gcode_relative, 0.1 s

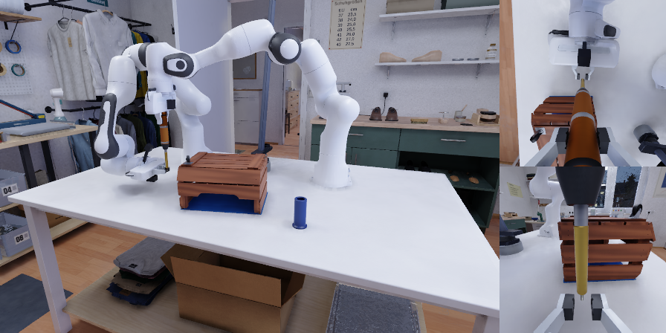R 420 -269 94, -18 98 -4, 98 18 0, 18. L 416 -259 303, 1 -2 -100, -97 -23 0, 31. Camera 1372 523 468, -88 -38 -29, -39 92 -1

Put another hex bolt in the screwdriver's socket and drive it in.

T1 G91 G1 X0.5 Y-3.0 Z0.5
T2 G91 G1 X-0.4 Y1.1 Z7.9 A0.0 B0.0 C0.0 S0.0
